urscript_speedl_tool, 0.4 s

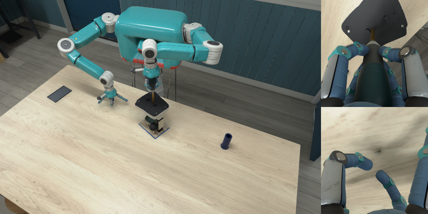R -337 1041 998, 0 100 0, -7 0 100, 12, tips 0 -13 111, 92 0 112, 0 12 111, -94 0 110. L -51 732 825, 2 100 3, -80 0 60, 22, tips 0 17 122, 20 0 123, 0 -18 122, -16 0 122. Base. Camera 1079, -1 74 67, 100 1 0

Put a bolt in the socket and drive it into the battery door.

speedl(in_tool([0.000, 0.000, 0.000, 0.00, 0.00, 0.00]), a=5) # right
rq_move(230) # right
set_thumb([0.000, 0.000, 0.000]) # right
set_index([0.000, 0.000, 0.000]) # right
set_middle([0.000, 0.000, 0.000]) # right
set_ring([0.000, 0.000, 0.000]) # right
speedl(in_tool([0.001, -0.002, -0.008, 0.00, 0.00, 0.00]), a=5) # left
rq_move(239) # left
set_thumb([0.000, 0.000, -0.002]) # left
set_index([0.000, 0.000, -0.002]) # left
set_middle([0.000, 0.000, -0.002]) # left
set_ring([0.000, 0.000, 0.000]) # left
set_base([0.000, 0.000, 0.000])
